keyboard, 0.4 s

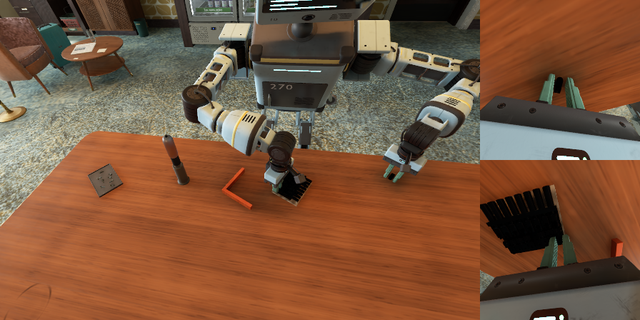R 100 683 474, 0 100 0, -61 0 -79, 12. L 537 704 520, 0 100 0, -69 0 72, 22. Base. Camera 717, -4 74 67, 100 5 0

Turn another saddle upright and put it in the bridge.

R> z15 L> x2
